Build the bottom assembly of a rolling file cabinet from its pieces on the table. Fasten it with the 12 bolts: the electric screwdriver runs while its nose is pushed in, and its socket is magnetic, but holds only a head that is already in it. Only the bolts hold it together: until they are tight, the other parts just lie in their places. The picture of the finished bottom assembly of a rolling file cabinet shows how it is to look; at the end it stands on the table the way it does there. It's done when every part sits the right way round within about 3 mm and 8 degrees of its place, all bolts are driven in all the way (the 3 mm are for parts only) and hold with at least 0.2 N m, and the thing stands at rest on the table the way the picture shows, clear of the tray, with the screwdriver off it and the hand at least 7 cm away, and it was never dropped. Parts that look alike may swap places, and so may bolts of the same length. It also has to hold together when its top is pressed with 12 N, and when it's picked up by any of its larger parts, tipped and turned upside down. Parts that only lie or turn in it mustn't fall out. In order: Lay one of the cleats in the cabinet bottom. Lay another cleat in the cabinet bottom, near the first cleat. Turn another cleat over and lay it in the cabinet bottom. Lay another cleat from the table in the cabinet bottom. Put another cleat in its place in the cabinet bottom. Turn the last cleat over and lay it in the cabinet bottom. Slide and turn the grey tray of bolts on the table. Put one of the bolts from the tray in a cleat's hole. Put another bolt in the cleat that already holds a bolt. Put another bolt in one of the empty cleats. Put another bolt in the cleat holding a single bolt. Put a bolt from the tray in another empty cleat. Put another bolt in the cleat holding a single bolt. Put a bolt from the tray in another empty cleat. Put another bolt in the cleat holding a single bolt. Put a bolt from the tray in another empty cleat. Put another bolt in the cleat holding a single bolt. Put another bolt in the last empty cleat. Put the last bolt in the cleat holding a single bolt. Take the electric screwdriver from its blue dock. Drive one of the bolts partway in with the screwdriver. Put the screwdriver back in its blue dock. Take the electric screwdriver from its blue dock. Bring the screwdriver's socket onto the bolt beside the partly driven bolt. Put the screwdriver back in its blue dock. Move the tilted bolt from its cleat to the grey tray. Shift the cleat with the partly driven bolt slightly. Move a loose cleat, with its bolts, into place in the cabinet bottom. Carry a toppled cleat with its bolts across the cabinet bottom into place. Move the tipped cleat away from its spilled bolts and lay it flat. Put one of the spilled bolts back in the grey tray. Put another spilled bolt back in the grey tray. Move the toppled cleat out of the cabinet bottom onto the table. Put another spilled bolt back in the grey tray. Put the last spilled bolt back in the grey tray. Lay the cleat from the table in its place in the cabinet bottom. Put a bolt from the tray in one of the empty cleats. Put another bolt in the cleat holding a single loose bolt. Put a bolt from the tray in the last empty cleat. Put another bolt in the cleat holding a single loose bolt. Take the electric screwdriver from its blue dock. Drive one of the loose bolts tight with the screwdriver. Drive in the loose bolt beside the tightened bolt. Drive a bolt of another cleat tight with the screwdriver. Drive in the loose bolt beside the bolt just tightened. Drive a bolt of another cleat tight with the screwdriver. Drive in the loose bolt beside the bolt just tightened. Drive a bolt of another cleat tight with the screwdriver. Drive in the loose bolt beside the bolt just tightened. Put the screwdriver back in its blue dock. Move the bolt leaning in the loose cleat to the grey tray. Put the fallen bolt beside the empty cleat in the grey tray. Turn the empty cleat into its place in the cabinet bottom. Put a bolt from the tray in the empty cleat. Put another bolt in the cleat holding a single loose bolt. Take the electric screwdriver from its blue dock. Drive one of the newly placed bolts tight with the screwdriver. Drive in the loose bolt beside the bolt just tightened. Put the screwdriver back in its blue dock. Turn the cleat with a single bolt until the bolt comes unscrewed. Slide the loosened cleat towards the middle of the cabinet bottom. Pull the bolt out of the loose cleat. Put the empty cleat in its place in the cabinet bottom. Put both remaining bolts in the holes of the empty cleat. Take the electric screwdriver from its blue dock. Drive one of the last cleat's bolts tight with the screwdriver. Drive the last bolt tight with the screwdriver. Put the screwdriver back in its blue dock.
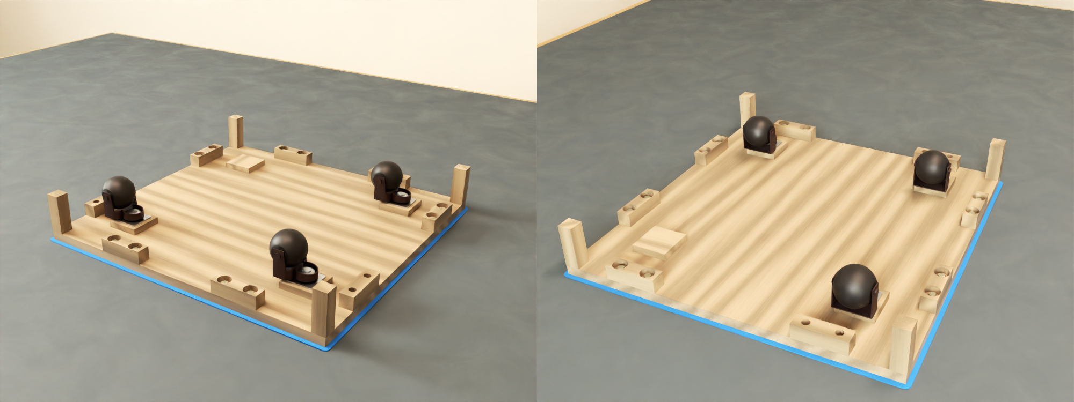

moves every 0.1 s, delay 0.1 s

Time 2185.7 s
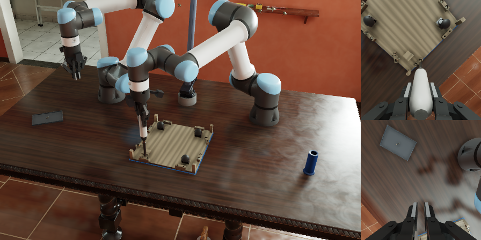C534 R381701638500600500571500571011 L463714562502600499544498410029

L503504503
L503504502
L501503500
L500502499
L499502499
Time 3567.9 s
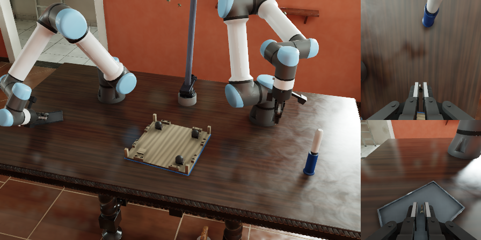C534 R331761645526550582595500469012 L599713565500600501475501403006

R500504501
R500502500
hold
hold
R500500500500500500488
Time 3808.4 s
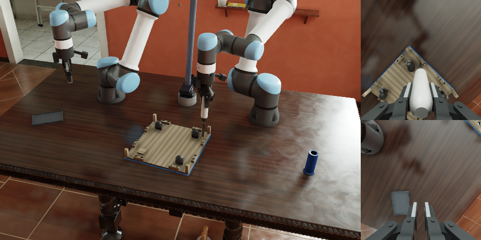C534 R375701631500600499526499403011 L528713596501600499540499408029

L497497494
L495497489
L494501486
L495504486
hold
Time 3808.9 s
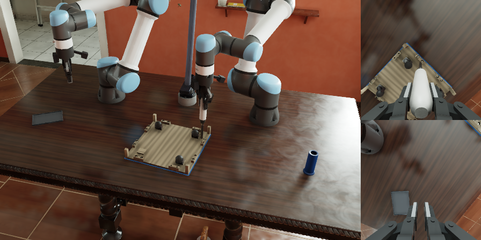C534 R375701631500600499526499403011 L526713591501600500540500408029

hold
L500499500
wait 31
L501500500
L503501501
L504503502
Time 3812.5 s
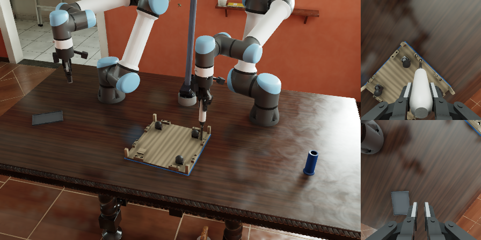C534 R375701631500600499526499403011 L526714590501600500540499408029

L505504502
L504504501
L502502500
L501501500
L500501500
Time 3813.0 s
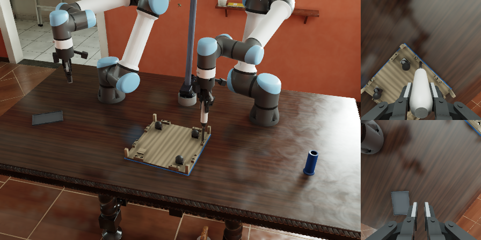C534 R375701631500600499526499403011 L527716591501600500540499408029

hold
L500500500
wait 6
L500500500
hold
L500501500
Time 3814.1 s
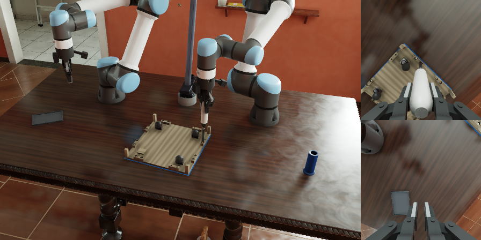C534 R375701631500600499526499403011 L527716591501600499540499408029

L500501500
L500501500
hold
L500500500
hold
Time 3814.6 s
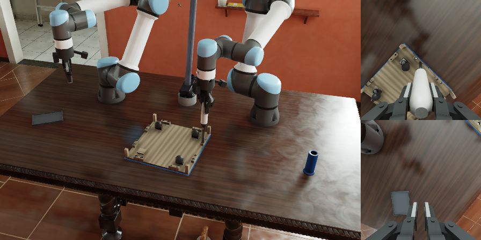C534 R375701631500600499526499403011 L527717591501600499540499408029

hold
hold
hold
hold
hold
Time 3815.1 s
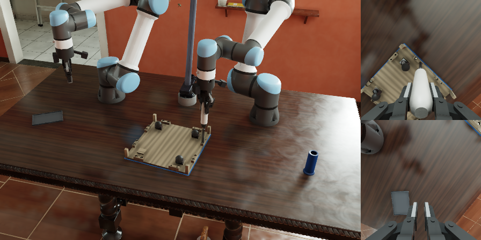C534 R375701631500600499526499403011 L527717591501600499540499408029

hold
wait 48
L500500500
L500504501
L500508501
hold
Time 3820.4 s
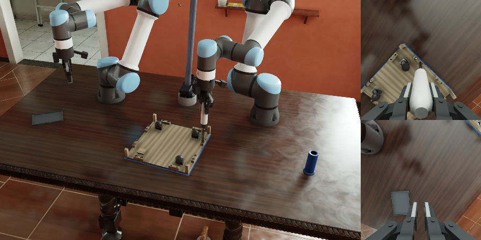C534 R375701631500600499526499403011 L527718591501600499540499408029

hold
hold
L500504501
hold
L500504501
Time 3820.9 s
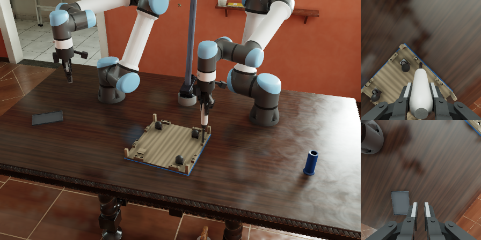C534 R375701631500600499526499403011 L528719591501600500541499409029

L500504500
hold
L500505500
hold
hold
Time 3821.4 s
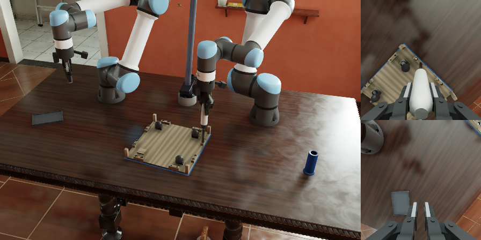C534 R375701631500600499526499403011 L527719591501600500540499408030

hold
L501505501
hold
hold
L500505500
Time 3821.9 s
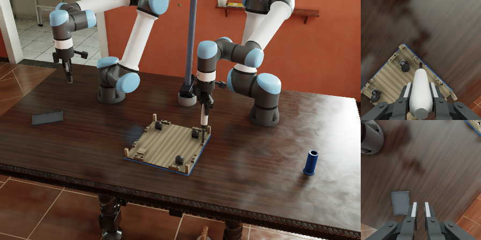C534 R375701631500600499526499403011 L528719591500600499540499408030

hold
hold
hold
hold
hold
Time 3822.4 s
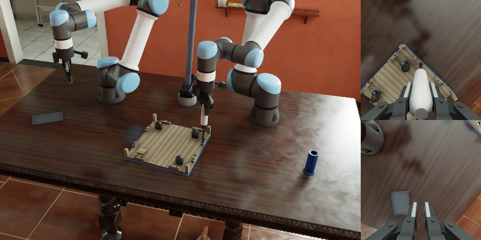C534 R375701631500600499526499403011 L528719591501600499540499408030

hold
L500501500
L500497500
L500495500
L500494500
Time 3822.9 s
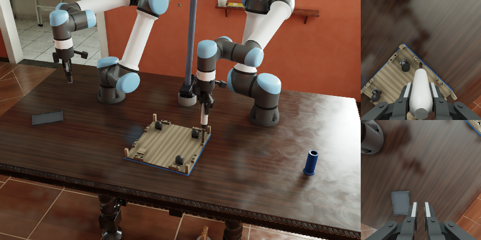C534 R375701631500600499526499403011 L528718591501600500540499408030

L499493499
hold
L500499500
hold
hold
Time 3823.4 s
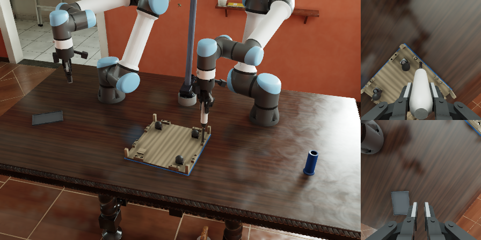C534 R375701631500600499526499403011 L527717591501600499540499408030

hold
hold
hold
hold
hold
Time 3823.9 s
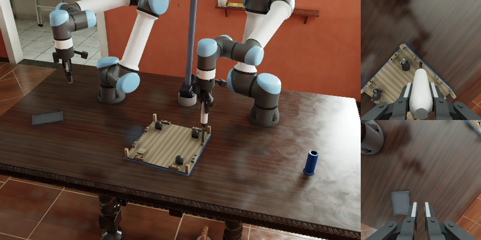C534 R375701631500600499526499403011 L527717591501600499540499408030

hold
hold
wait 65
L500502500
L500505501
L500506501
